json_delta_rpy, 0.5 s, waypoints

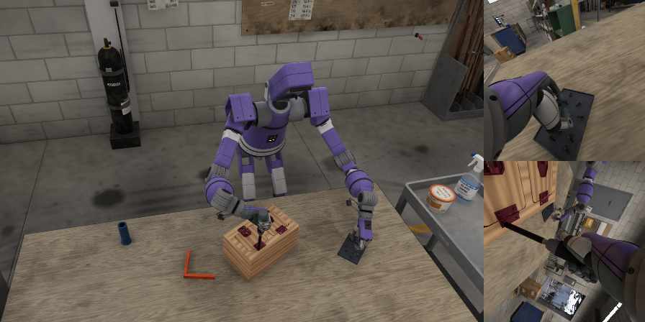R 689 -239 296, 88 29 -37, -35 93 -11, 0, tips 65 96 78, 21 30 73, 6 27 60, -11 24 59. L 639 204 36, -2 -27 -96, -99 10 -1, 7, tips 18 -31 106, 18 -63 107, 6 -43 74, -10 -41 66. Base. Camera 1487 -604 1386, -73 22 -64, 27 96 3

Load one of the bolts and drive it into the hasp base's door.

{"right": {"position": {"x": 0.8, "y": -0.1, "z": -4.7}, "rotation": {"roll": 0.0, "pitch": -0.4, "yaw": 0.0}, "thumb": {"thumb_x": 0.0, "thumb_y": -0.8, "thumb_z": 1.8}, "index": {"index_x": 0.4, "index_y": 0.9, "index_z": -4.2}, "middle": {"middle_x": -0.3, "middle_y": 2.2, "middle_z": -0.7}, "ring": {"ring_x": 0.2, "ring_y": 4.2, "ring_z": -4.7}}, "left": {"position": {"x": -0.1, "y": 0.1, "z": -0.3}, "rotation": {"roll": 0.1, "pitch": -0.3, "yaw": 0.1}, "thumb": {"thumb_x": 0.1, "thumb_y": -0.2, "thumb_z": -0.1}, "index": {"index_x": -0.1, "index_y": -0.2, "index_z": -0.2}, "middle": {"middle_x": -0.1, "middle_y": -0.1, "middle_z": -0.3}, "ring": {"ring_x": 0.0, "ring_y": 0.0, "ring_z": 0.1}}, "base": {"forward": -0.2, "left": 0.0, "turn_left": 0.0}}
